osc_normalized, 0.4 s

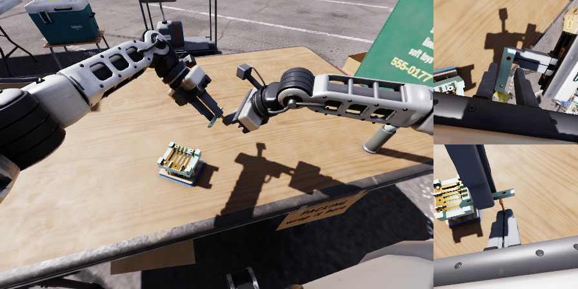R 489 -154 146, 52 45 -72, 75 -64 15, 0. L 496 -115 171, -35 -58 -73, -55 -50 67, 27. Base. Head -15 49. Camera 115 -20 496, 63 -17 -75, -26 -97 0

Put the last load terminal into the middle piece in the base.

[0.000, 0.000, 0.000, 0.000, 0.000, 0.000, 0.97, -0.002, -0.001, -0.001, 0.000, 0.000, 0.000, 0.72, 0.000, 0.000, 0.000, 0.000, 0.000]
